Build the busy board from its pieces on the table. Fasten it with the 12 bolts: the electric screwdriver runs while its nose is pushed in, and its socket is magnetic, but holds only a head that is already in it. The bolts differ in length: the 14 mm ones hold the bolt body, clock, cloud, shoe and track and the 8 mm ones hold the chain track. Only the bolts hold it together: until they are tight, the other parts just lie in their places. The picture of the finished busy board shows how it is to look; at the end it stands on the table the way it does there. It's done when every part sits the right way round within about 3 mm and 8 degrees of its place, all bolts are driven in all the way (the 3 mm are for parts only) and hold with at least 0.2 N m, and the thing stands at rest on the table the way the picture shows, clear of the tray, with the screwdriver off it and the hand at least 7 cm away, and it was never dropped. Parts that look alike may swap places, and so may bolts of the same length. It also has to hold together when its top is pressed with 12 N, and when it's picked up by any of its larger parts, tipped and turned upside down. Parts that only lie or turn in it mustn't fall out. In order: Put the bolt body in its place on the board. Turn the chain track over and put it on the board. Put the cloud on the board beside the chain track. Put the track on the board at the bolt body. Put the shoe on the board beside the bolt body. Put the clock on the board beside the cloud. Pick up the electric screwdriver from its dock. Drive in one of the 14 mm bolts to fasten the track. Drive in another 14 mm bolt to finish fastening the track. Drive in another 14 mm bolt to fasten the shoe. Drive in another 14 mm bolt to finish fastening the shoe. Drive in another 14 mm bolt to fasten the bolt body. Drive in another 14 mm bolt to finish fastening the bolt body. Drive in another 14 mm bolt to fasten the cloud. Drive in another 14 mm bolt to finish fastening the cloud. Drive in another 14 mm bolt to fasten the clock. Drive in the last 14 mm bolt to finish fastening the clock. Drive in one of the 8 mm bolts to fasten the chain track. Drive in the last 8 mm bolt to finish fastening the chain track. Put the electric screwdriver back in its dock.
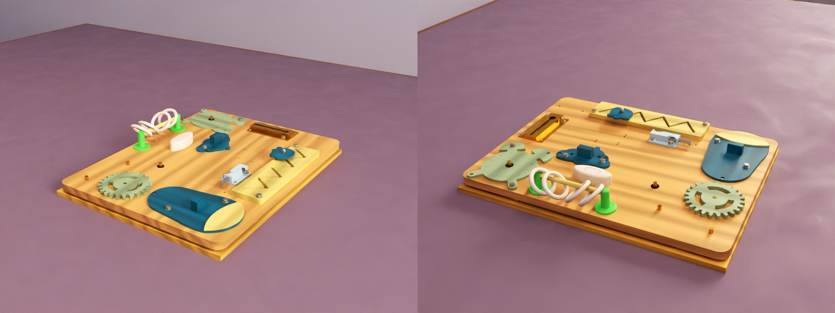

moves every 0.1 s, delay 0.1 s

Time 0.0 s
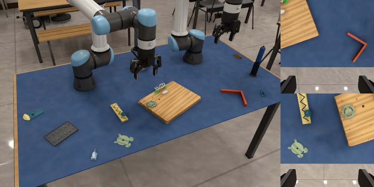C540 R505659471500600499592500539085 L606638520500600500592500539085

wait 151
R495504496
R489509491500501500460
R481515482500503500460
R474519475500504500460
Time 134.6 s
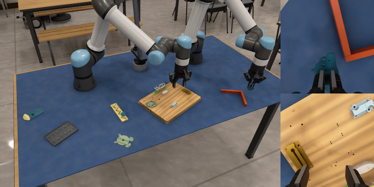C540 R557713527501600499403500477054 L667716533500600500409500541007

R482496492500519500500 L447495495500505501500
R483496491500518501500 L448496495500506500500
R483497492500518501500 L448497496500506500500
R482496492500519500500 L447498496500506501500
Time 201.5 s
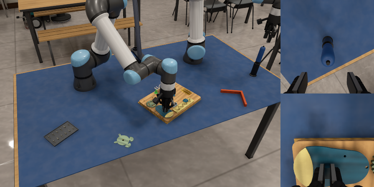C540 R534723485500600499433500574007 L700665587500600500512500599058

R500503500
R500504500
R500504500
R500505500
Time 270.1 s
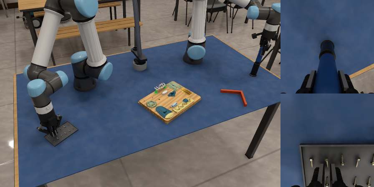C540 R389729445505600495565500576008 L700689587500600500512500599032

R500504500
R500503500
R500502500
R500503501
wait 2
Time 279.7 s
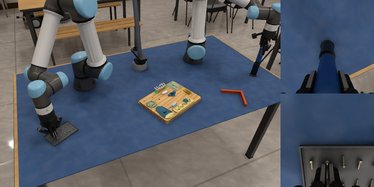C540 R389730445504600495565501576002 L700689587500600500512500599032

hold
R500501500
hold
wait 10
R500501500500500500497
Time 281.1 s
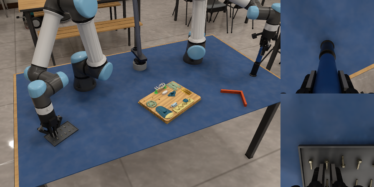C540 R389730446504600496565501576008 L700689587500600500512500599032

hold
hold
hold
hold
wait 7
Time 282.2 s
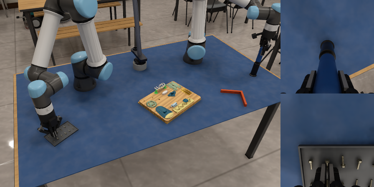C540 R389730446504600496565501576002 L700689587500600500512500599032

hold
hold
hold
hold
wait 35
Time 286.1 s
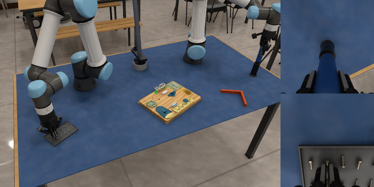C540 R389730446504600496565501576002 L700689587500600500512500599032

hold
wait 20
R500501500500500500503
hold
hold
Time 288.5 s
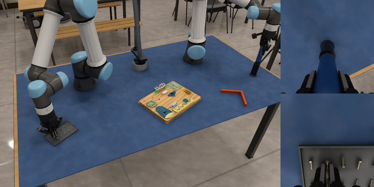C540 R389730445504600496565501576009 L700689587500600500512500599032

hold
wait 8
R500501500500500500497
hold
hold
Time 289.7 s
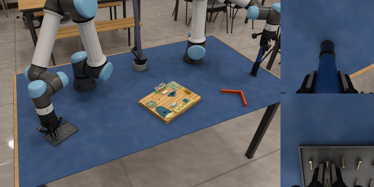C540 R389730446504600496565500576002 L700689587500600500512500599032

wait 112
R500500500
R500499500
hold
R500499500
hold
hold
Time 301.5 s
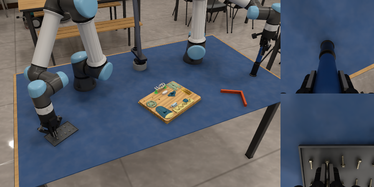C540 R389730446504600496565501576002 L700689587500600500512500599032

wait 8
R500500500500500500503
hold
hold
hold
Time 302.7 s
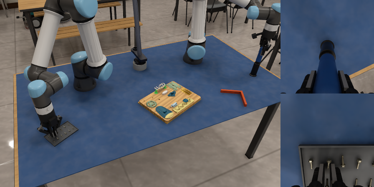C540 R389730446504600496565501576008 L700689587500600500512500599032

hold
hold
hold
hold
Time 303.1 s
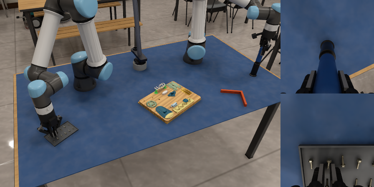C540 R389730446504600496565500576008 L700689587500600500512500599032

hold
hold
R500500500500500500503
R500500500500500500503
R500500500500500500497
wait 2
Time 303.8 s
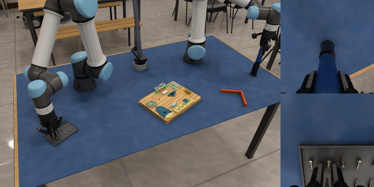C540 R389730446504600496565501576006 L700689587500600500512500599032

hold
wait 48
R500501500
hold
R500501500
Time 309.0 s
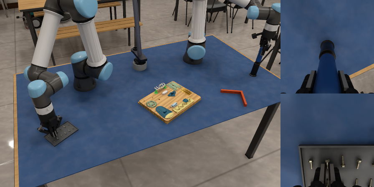C540 R389730445504600496565501576004 L700689587500600500512500599032

hold
hold
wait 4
R500500500500500500495
hold
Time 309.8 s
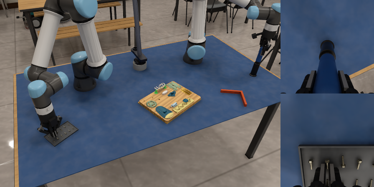C540 R389730446504600496565500576004 L700689587500600500512500599032

hold
hold
hold
hold
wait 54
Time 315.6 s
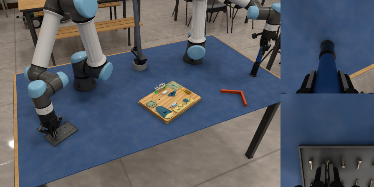C540 R389730446504600496565500576002 L700689587500600500512500599032

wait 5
L499499500
R501494501 L499493500
R502486502 L500484500
R512482507504504500500 L501470499
R523483514509507500500 L501457498
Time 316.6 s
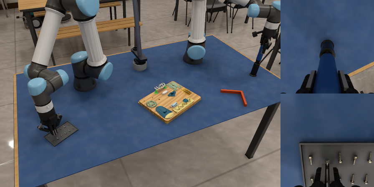C540 R390726446504600496566500575002 L700685587500600500512500599032

R527486518512510500500 L500450498
R526490519514511500500 L496450499
R525494519515512500500 L481460494
R524495519515512500500 L465474486500499500500
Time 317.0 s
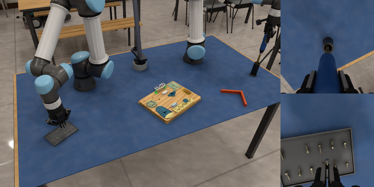C540 R402721454505599513577488563002 L698664587500600500512500599032

R526496518515512500500 L456484480500498500500
R529496517515513500500 L453489478500497500500
R529497517515513500500 L453493476500497500500
R528498517515512500500 L454496476500497501500
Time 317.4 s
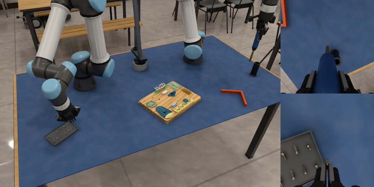C540 R413719461509594532587477544002 L679658578501600500508499600032

R527499516515512500500 L455497475499497501500
R527499516515513500500 L456497474499497501500
R529498516515513500500 L456498473499496501500
R530498515515512499500 L457499473499496501500
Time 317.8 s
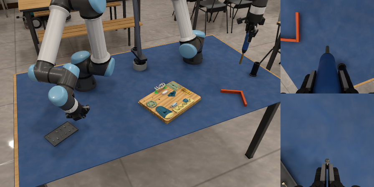C540 R425718468516586549593471521002 L659657568500600501504499600032

R530498516515512499500 L455499474500497500500
R530498517515513500500 L453498474500497500500
R529498516515513500500 L452497476499497501500
R529498516515513500500 L450497479499496501500
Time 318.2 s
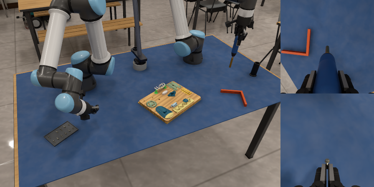C540 R439717475526574562595469497002 L638656557501600501498499600032

R529499516515513500500 L451497482499496501500
R530499517515513499500 L450497483499497501500
R529498517514513499500 L450499485499497501500
R528498518514513500500 L449501488499497501500
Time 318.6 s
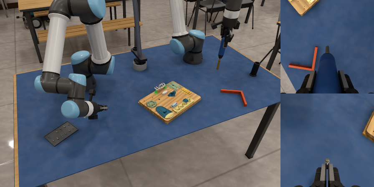C540 R451717482538559571592472473002 L616656550501600501493499600032

R527499519515513500500 L448501489500496501500
R526499520515513500500 L448499489500496501500
R525498520514513500500 L448499489500497501500
R525498520514513500500 L448500489499497501500
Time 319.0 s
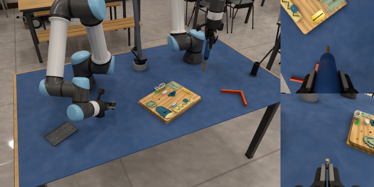C540 R463716490552544574585481451002 L593656546501600501487499599032

R524499521515513500500 L448501487499497501500
R524499521514513500500 L448500484499497501500
R522498521513512500500 L448500482500496501500
R519498520511510500500 L449501481500496502500
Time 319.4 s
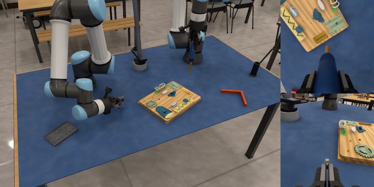C540 R475715500566527570573495432002 L568656539501600501481500598032

R515499516508507500500 L449502481500497502500
R512500512504504500500 L449501482499497501500
R507500509 L449501480499496501500
R504500506 L449500478500496501500
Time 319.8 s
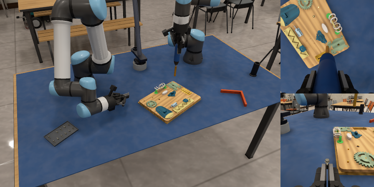C540 R480715505571522567569500427002 L548657533501600500477500597032

R502500503 L449500478500497501500
L450500478499497501500
L450501478499497501500
L452501479500497501500
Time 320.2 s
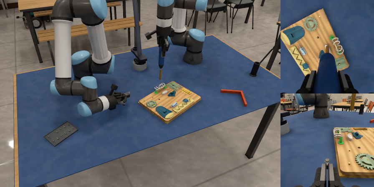C540 R481715507571522567569500427002 L526657524501600501472500596032

L451501479500496501500
L450501479500496501500
L449503480500497501500
L450505482500497501500
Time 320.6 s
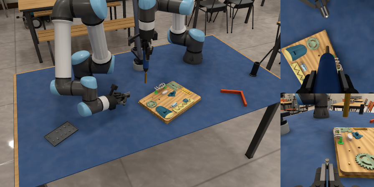C540 R481715507571522567569500427002 L504657516501600501467499594032

L456507484499498501500
L464507486499499501500
L476508489
L488510493
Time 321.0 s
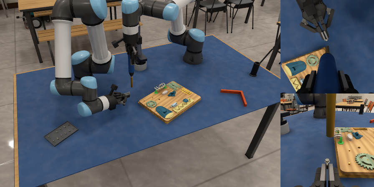C540 R481715507571522567569500427002 L486661510500600501464499593032

L497508496
L501505498
L502502499
hold
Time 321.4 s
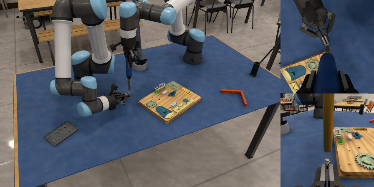C540 R481715507571522567569500427002 L484664509500600501464499593032

L500499500
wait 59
L499500500
L497500499
L497501499
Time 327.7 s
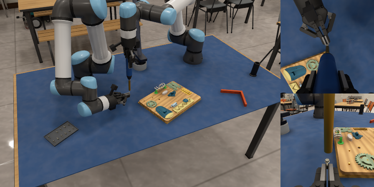C540 R481715507571522567569500427002 L484664509500600500464499593032

L499502499
L500504500
L500505500
L500505500
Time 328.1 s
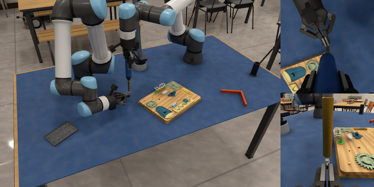C540 R481715507571522567569500427002 L484666508500600501464499593032

L500504500
L500503500500502500500
L501501501500504500500
L501500500500508500500
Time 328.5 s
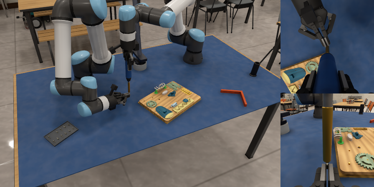C540 R481715507571522567569500427002 L483668508500600500465500594032

L500500499500513500500
L499500499500516500500
L498500499500516500500
L498500500500516500500
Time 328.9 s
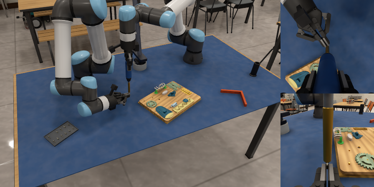C540 R481715507571522567569500427002 L484668508500600501483499598032

L498500501500517500500
L500499501500524501500
L500499501500534501500
L500500501500541501500
